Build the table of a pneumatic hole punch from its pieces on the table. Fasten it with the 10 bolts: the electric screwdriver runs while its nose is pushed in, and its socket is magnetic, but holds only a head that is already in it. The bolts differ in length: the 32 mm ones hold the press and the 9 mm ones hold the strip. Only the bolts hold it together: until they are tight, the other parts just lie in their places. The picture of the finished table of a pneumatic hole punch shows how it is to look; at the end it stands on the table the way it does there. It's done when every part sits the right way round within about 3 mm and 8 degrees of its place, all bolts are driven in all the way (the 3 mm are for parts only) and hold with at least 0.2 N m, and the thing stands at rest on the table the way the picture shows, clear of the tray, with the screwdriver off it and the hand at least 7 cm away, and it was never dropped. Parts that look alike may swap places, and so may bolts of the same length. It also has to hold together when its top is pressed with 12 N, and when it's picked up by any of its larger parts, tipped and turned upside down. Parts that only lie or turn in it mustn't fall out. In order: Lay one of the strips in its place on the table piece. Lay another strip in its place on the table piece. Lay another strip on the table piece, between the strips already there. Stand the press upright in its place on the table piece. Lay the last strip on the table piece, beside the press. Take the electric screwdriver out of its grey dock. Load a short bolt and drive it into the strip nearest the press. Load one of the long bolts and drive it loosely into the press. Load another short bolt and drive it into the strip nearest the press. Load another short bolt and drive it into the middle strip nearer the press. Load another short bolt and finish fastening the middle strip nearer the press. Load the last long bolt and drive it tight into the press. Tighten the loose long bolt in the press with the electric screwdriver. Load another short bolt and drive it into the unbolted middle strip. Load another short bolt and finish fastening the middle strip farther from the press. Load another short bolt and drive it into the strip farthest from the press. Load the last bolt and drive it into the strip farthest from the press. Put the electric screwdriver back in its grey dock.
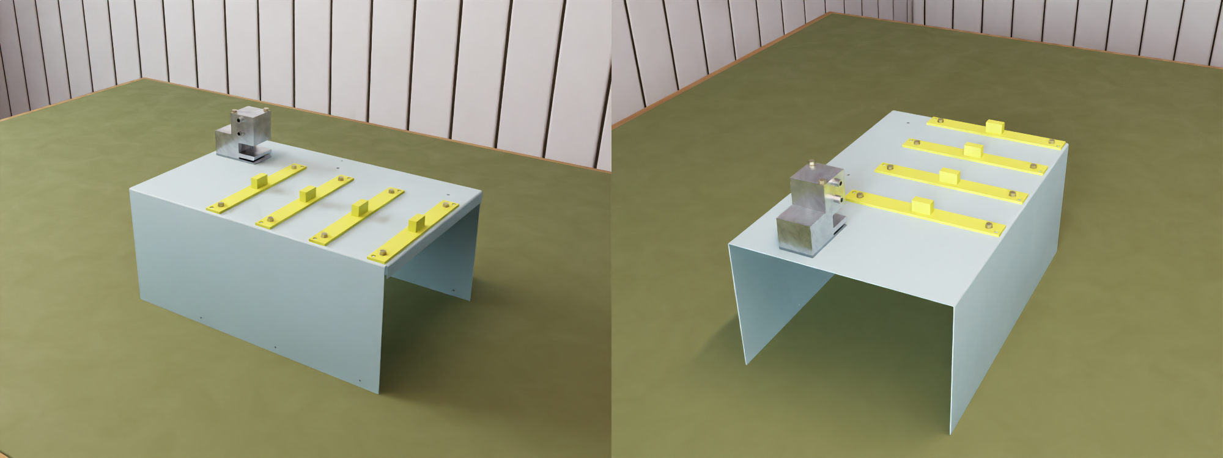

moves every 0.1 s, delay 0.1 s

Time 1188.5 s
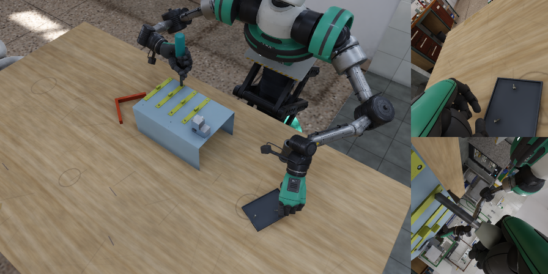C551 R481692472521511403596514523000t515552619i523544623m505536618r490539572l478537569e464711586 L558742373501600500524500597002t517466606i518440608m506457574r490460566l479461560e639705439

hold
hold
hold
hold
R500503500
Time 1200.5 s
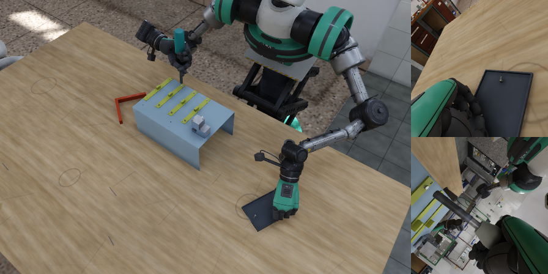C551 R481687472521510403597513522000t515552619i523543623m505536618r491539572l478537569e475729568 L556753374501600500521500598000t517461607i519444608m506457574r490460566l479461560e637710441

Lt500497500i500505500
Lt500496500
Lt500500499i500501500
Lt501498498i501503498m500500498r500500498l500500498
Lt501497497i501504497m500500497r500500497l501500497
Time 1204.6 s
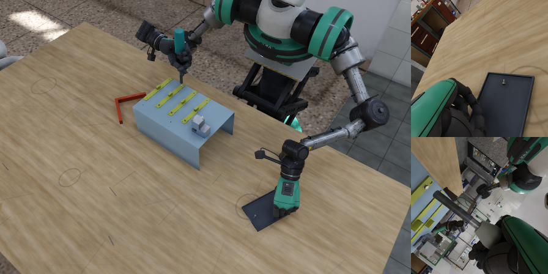C551 R481687472521510403597513522000t515552619i523543623m505536618r491539572l478537569e475729567 L556750374501600500521499598000t518460606i519448608m506456565r490458558l478459553e637709440

Lm500500501
Ll500500501
Lm500500501
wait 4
Ri491478486
hold
hold
hold
Lt500498500
hold
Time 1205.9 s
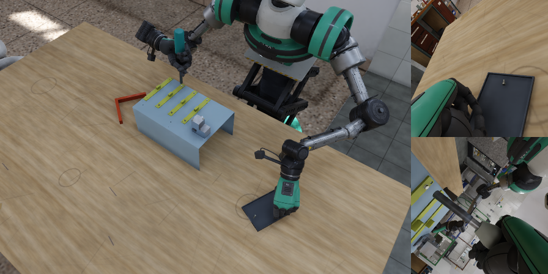C551 R481687472521510403597513522000t515552619i523544624m505536618r491539572l478537569e475729567 L556750374501600501521499598000t517460606i519448608m506456566r490458559l478459554e637709440

hold
Li501503498
hold
hold
hold
hold
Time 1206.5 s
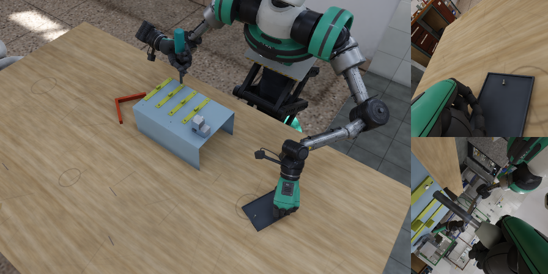C551 R481687472521510403597513522000t515552619i523544624m505536618r491539572l478537569e475729567 L556750374501600501521499598000t517460607i520448608m506456567r490458559l478459554e637709440

hold
hold
hold
Ri490476484
hold
hold
Ri491477485
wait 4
L501500500500501500500
L501500501500504500500
L501499501500509500500
L500498502500513500500
L500498503500518500500
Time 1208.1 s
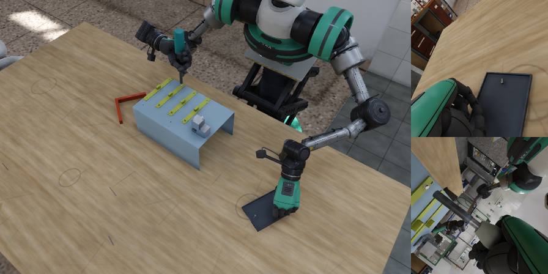C551 R481687472521510403597513522000t515552619i523544623m505536618r491539572l478537569e475729567 L556750374501600501527499596000t517460607i520448608m506456567r490458559l478459554e638708440

L500499504500522500500
L502499504500525500500
L502500504500526500500
L501499504500526501500
L500499504500526501500
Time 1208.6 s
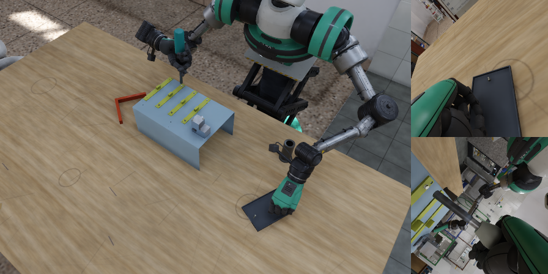C551 R481687472521510403597513522000t515552619i523544623m505536618r491539572l478537569e475729567 L556750376502600500562499578000t517460607i520448608m506456567r490458559l478459554e643705441

L501499504500526500500
L501499504500527500500
L500499504501527500500
L500499504501527500500
L501499504500526500500
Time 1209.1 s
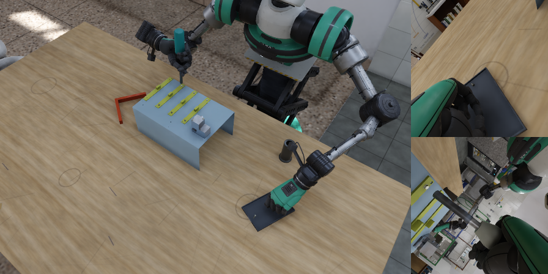C551 R481687472521510403597513522000t515552619i523544623m505536618r491539572l478537569e475729567 L557749379501600500591499541000t517460607i520448608m506456567r490458559l478459554e643704440

L502499504500526500500
L502499504500526500500
L500499504500527501500
L500499504500527500500
L501499504500526500500
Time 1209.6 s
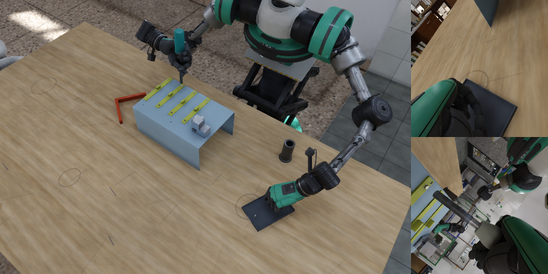C551 R481687472521510403597513522000t515552619i523544623m505536618r491539572l478537569e475729567 L558749380500600499600500495000t517460607i520448608m506456567r490458559l478459554e636705438

L501499504500526500500t501499499
L501500505500526500500
L501500505500526499500
L501500504500525499500t500498499i500502498
L500499503500522500500
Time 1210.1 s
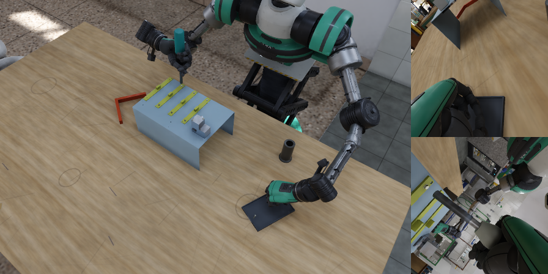C551 R481687472521510403597513522000t515552619i523544623m505536618r491539572l478537569e475729568 L558749383500600499587500451000t518461607i520448607m506456567r490458559l478459554e624704434

L500499503500518500500
L501499502500513499500
L501500501500508499500t500498498i500501500
L501502501t500498499
L501503501500501500500t500498499
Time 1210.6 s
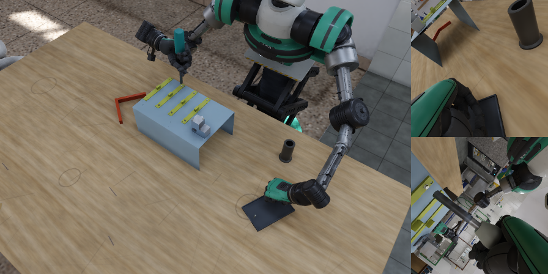C551 R481687472521510403597513522000t515552619i523544623m505536618r491539572l478537569e475729568 L559749383500600499569500428000t518460606i519449606m506456567r490458559l478459554e615701432

L501504501
L500504500
L500503500t500498499
hold
hold
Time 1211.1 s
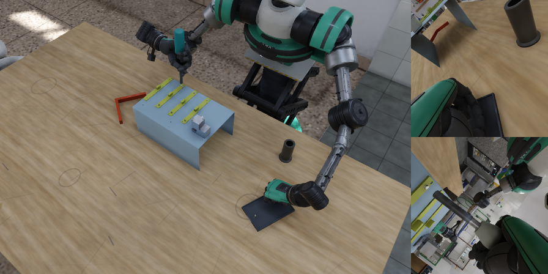C551 R481687472521510403597513522000t515552619i523544623m505536618r491539572l478537569e475729567 L559751384500600499568500427000t518459606i519449607m506456567r490458559l478459554e614701433

hold
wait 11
L501497500t501494497i501505498m500500501r500500501
L501491500t502487492i503511493
L501482500500498500500t503481486i504517487m500500499r500500499l500500499e508493498
L501474500500494500500t503480486i504517487m500500497r500499497l500499498
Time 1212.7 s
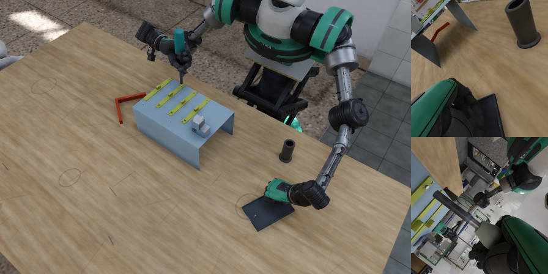C551 R481687472521510403597513522000t515552619i523543623m505536618r491539572l478537569e475729567 L559749383500600499568500427000t518459606i519449607m507456567r490458560l478459554e615701432

L502474499502489500500t502483489i503515490
L504480497503483501500t503481487i504517488m500500497r500499497l500499498
L505488496503479501500t502484489i503515490m500499497l500499498
L505493497503479501500t503481486i504517487m500499498
L505495497503478501500t503483488i504515489m500499500
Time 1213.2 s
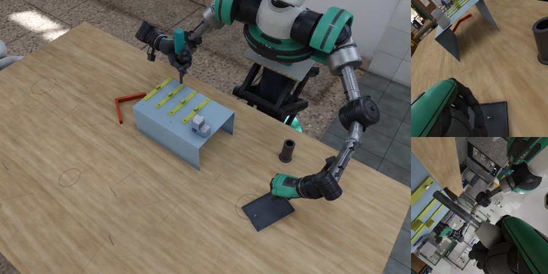C551 R481687472521510403597513522000t515552619i523543623m505536618r491539572l478537569e475729567 L560739382499600502585502448000t518458607i519449608m507455562r490457556l478458551e623699432

L507495496503475501500t501490493i502508494m500502503r500501503l500500502
L508495495503474501500t500500498i500499499m500500506r500503506l501503505
L507494495503476501500t500504500i499494500m500501510r500502509l501503508
L506495495504476501500l501501504
L506494495504475501500t500504501i499495501r500500504l500500502
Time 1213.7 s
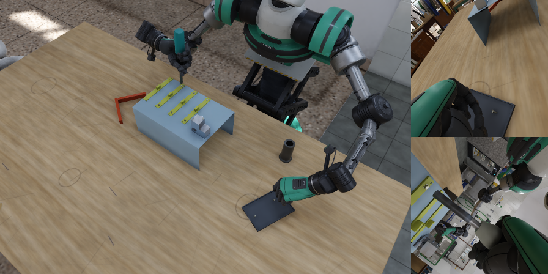C551 R481687472521510403597513523000t515552619i523543623m505536618r491539572l478537569e475729567 L563737380496600507599505488000t518460606i519446607m507456570r490460563l479461557e635701436

L507495495503474501500m499500502r500500502l500500502e524493508
L507494494503473500500m500500502l500500502
L507494495504473500500t500501500i500499500m500500501
L506495496503476501500l500501501
L506495495503477501500t500501500i500499500
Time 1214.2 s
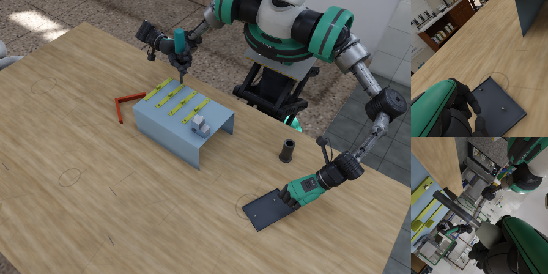C551 R481687472521510403597513522000t515552619i523543623m505536618r491539572l478537569e475729568 L565734378492599511595504531000t518463607i518442608m507456574r490460566l478460559e646698440

L507495495503474501500t500501500
L507495496503473501500t500501500
L506495497503476501500t500501500
L505496497503478501500t500501500i500499500
L506496496503477500500t500501500
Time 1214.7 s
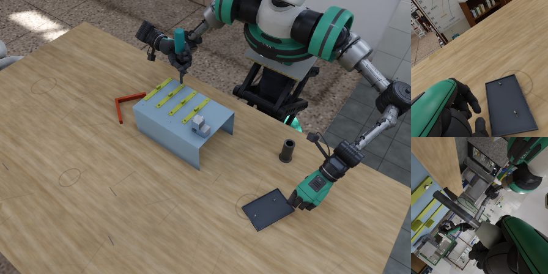C551 R481687472521510403597513522000t515552619i523543623m505536618r491539572l478537569e475729568 L568732375485598511570502572001t518464606i518442608m507456574r490460566l478461560e654694443

L506496497503478500500
L505496498503483500500
L503498500502489501500
hold
L501499500
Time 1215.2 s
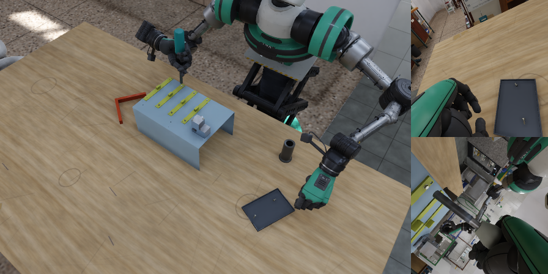C551 R481687472521510403597513522000t515552619i523543623m505536618r491539572l478537569e475729568 L570730374481598511545499589002t517465606i518441608m507456574r490460566l478461560e656692444

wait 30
L500500501500499500500
L499501502500496500500
L497502505500492500500
L496504506500486500500
L495505508500482499500
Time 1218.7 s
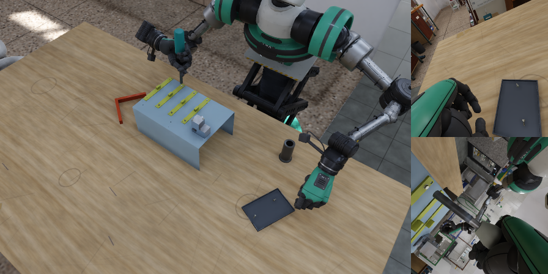C551 R481687472521510403597513522000t515552619i523543623m505536618r491539572l478537569e475729568 L569731374480598510540499591002t517465606i518441608m507456574r490460566l478461560e657692444

Ri491478486 L493506509500479499500
L492506510500477500500
L491505511500476500500e489510494
Ri490476485 L492505511500476500500
L492505510500477500500
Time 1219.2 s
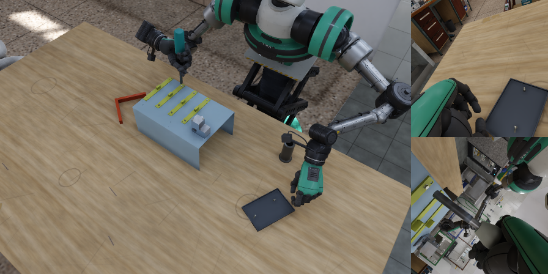C551 R481687472521510403597513522000t515552619i523544624m505536618r491539572l478537569e475729568 L565734378479598502504499600002t517465606i518441608m507456574r490460566l478461560e654695443

L492505509500477500500
L491506509500477500500
L491507510500476499500
L492508509500477499500
L493509508500479500500
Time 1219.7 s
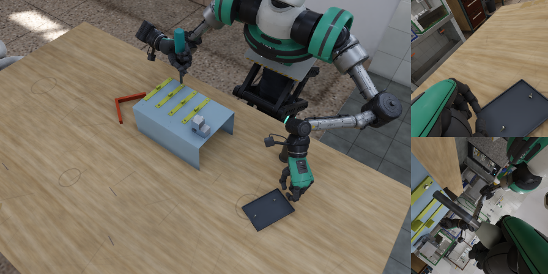C551 R481687472521510403597513522000t515552619i523544623m505536618r491539572l478537569e475730567 L562737382479598494467499594002t517465606i518441608m507456574r490460566l478461560e643704440

L494510507500482500500
L495510507501486499500
L497507505501492499500
L499502502500497500500
L501500500
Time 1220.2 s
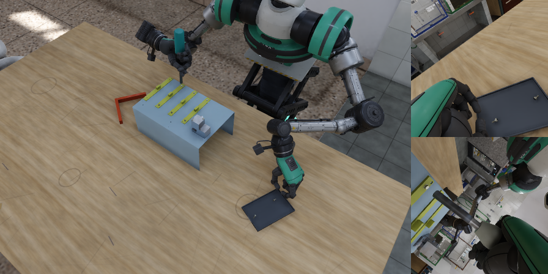C551 R481687472521510403597513522000t515552619i523544623m505536618r491539572l478537569e475730567 L559742386483598488438499578002t517465606i518441608m507456574r490460566l478461560e632710439

hold
hold
hold
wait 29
L500502499
L498507498
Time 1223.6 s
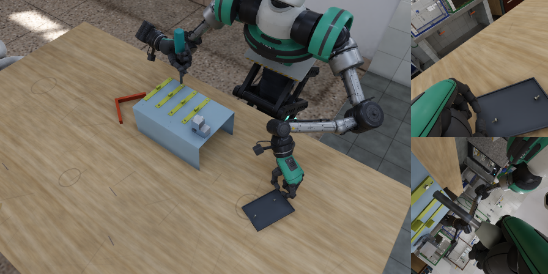C551 R481687472521510403597513522000t515552619i523543623m505536618r491539572l478537569e475730567 L559742385483598488437499578002t517465606i518441608m507456574r490460566l478461560e632710439

L497514496
L495521496500499500500e495503501
L496521497
L498516498
L500510500
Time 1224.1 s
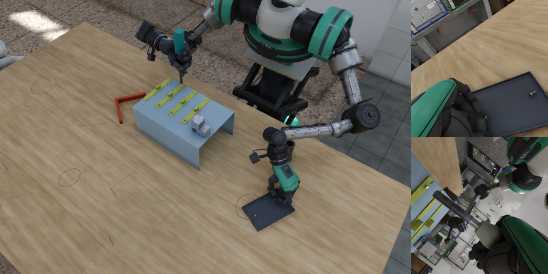C551 R481687472521510403597513522000t515552619i523543623m505536618r491539572l478537569e475729567 L557750384483598488437499577002t517465606i518441608m507456574r490460566l478461560e630711439

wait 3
L500499500
hold
hold
L500501500
L500503500
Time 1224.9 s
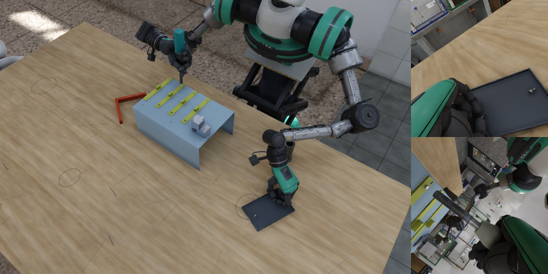C551 R481687472521510403597513522000t515552619i523543623m505536618r491539572l478537569e475729567 L557752383483598487437499577002t517465606i518441608m507456574r490460566l478461560e630712440

L500504500
L500503500
L500499500
hold
hold
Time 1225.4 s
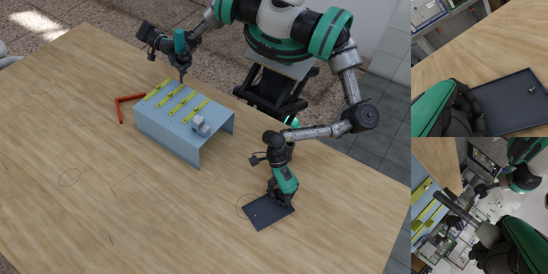C551 R481687472521510403597513522000t515552619i523543623m505536618r491539572l478537569e475729568 L557753383483598487437499577001t518465606i518441608m507456574r490460566l478461560e630713440

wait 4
L501501500
L501502500
L501503500t500495500i500505500
hold
hold
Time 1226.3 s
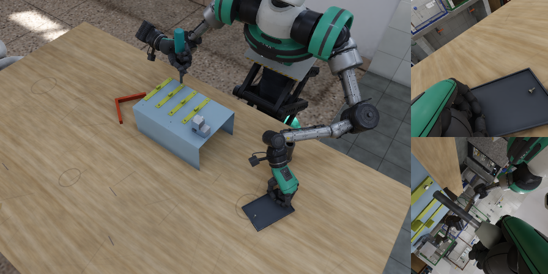C551 R481687472521510403597513522000t515552619i523543623m505536618r491539572l478537569e475729567 L557753383483598487437499577000t518463606i519443608m507456574r490460566l478461560e630713440

Li501504500
Rt514524484 Li501504500
Lt499498500
Lt500501500i499500500
Lt500498498i500502498m500500498r500500498l501499498
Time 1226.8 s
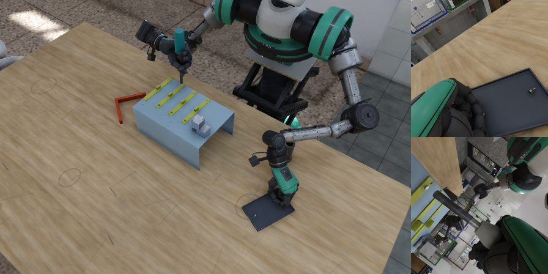C551 R481687472521510403597513522000t515552619i523543623m505536618r491539572l478537569e475729567 L557753383483598487437499577000t518460606i520447608m507456574r490460566l478461560e630713440

Lt500497498i500503498m500500497r500500497
L500501501m500500497l501499497
L500498501t500498499m500500497r500500497
L500494502i500502499m500500497r500500497l500500498
L500490501t500499500m500500497l500500498
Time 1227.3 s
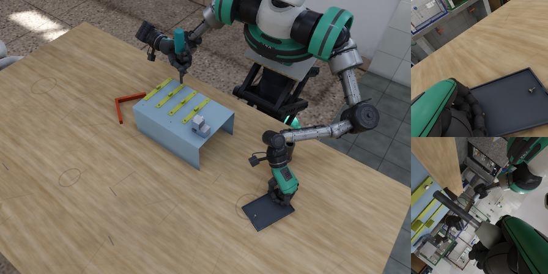C551 R481687472521510403597513522000t515552619i523543623m505536618r491539572l478537569e475729567 L557753383483598488437499577000t518461605i519448607m507456570r490460562l479460557e630713440

L501488501m500500497r500499498l500500498
L501488500l500499498
L500489500t500498499i500502499r500499499
L500493500
hold
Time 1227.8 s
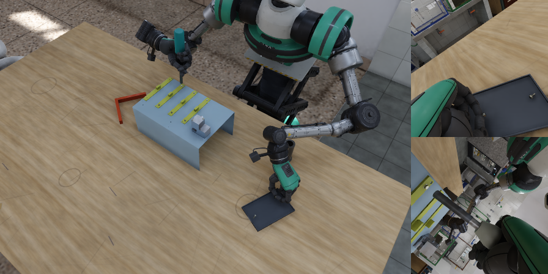C551 R481687472521510403597513522000t515552619i523543623m505536618r491539572l478537569e475729567 L557747383483598487437499578000t518461606i519448607m507456567r490459560l479459554e630711439

hold
hold
hold
hold
hold
hold
hold
hold
hold
hold
Ri491478486
hold
Ri491478485
hold
hold
hold
Ri491479486
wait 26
L500499501500501500500
L498497502501502501500
L496493505502504503500
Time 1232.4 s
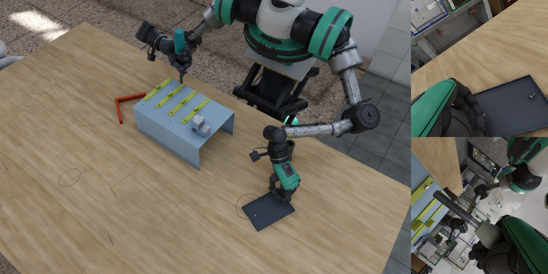C551 R481687472521510403597513522000t515552619i523543623m505536618r491539572l478537569e475729567 L557747384483598488437499578000t518461606i519448607m507456567r490459560l479459554e630711439

L493488510503506505500
L492483516505509506500
L490477522506513509500
L489473528507515511500
L490470533507516513500e522490503
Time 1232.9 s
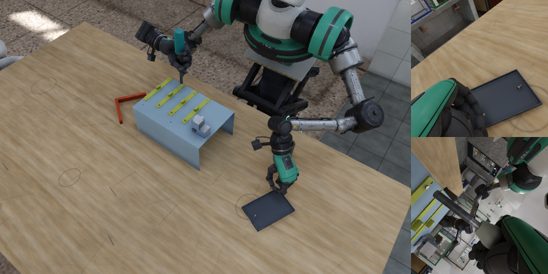C551 R481687472521510403597513522000t515552619i523543623m505536618r491539572l478537569e475729567 L553741389475597495446490584000t518461606i519448607m507456567r490459560l479459554e634710439

L491470536507517514500
L491470537506517516500
L490470536505517517500
L490470533505516517500
L489471530504516518500
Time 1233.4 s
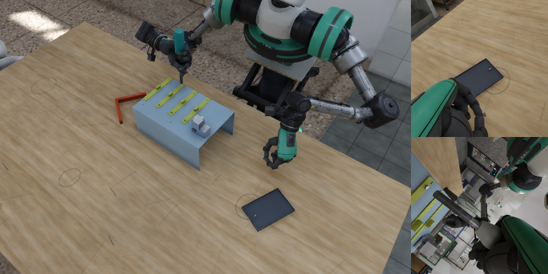C551 R481687472521510403597513523000t515552619i523543623m505536618r491539572l478537569e475729567 L547724410452586518481469593000t518461606i519448607m507456567r490459560l479459554e645705442

L487473528503515519500
R501498499501501500500 L485474527502514520500
R503494495501504500500 L483475524502514520500
R505488488501509501500 L482477520501514520500
R508480478501515501500 L480480517501513521500
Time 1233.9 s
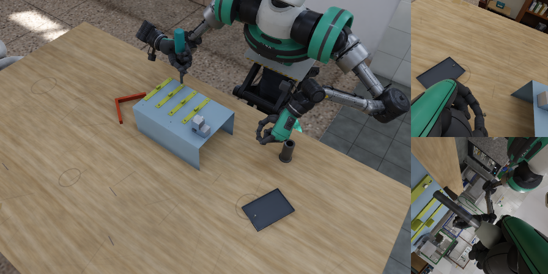C551 R481687471519510402597513520000t515552619i523543623m505536618r491539572l478537569e475729567 L539710425434565537517464592000t518461606i519448607m507456567r490459560l479459554e654704447

R511474471501520500500 L478483515501511522500
R513470469500522500500 L477485511502510522500
R514470470500521500500 L476485508502510521500
R512473473499519500500 L475485505502510521500
R511475475499518500500 L475486504502509521500
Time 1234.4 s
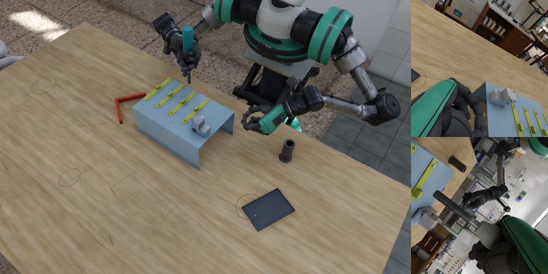C551 R485674457487511401598513489000t515552619i523543623m505536618r491539572l478537569e470724560 L527699433424538554547474584000t518461606i519448607m507456567r490459560l479459554e650714451

R510474474500519500500e496485467 L474487503503507521500
R511473472500519500500 L473488502503506521500t501498500
R512473472500518500500 L474489503504505520500
R513475473500518500500 L475490504505504519500
R513474473500519500500 L476489505506503517500
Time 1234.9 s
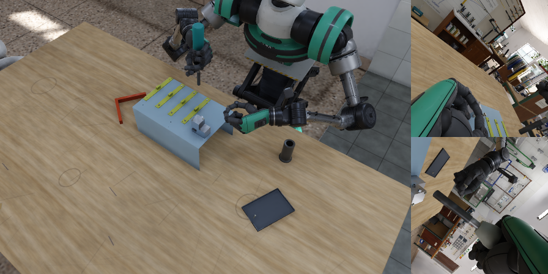C551 R488662442456511411590513458000t515552619i523543623m505536618r491539572l478537569e468715543 L514691435424506565565490576000t518460606i519448607m507456567r490459560l479459554e636727454

R514474472500520500500i491479486 L478489505506502515500
R514476472500519500500 L483491504505501512500
R513482475499516500500e514474467 L489493504504500508500
R509496483499511500500e505483484 L493495503503500505500
R504506492500506500500 L496496502502500503500
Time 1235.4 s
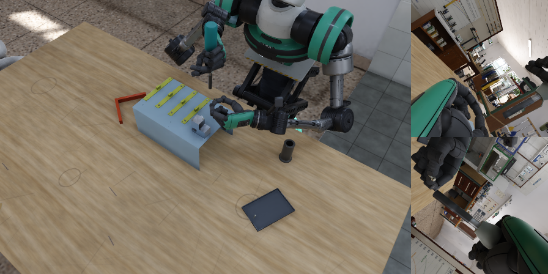C551 R493651428430510429572513431000t515552619i523543623m505536618r491539572l478537569e474702521 L504686437428482567569499573000t518460606i519448607m507456567r490459560l479459554e622735460

R500508497
hold
Lt500498499
hold
hold
